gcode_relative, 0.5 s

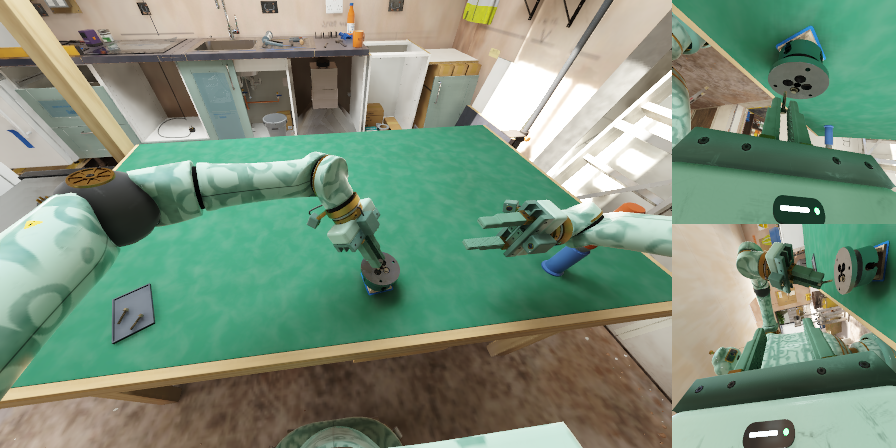R 417 -301 200, -1 100 1, 0 1 -100, 52. L 438 -125 115, -38 -48 -79, 79 -62 0, 11. Base. Camera 183 -10 521, 67 -7 -74, -11 -99 0

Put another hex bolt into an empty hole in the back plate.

T2 G91 G1 X-0.8 Y-1.6 Z-4.5 A0.0 B0.0 C0.0 S0.0
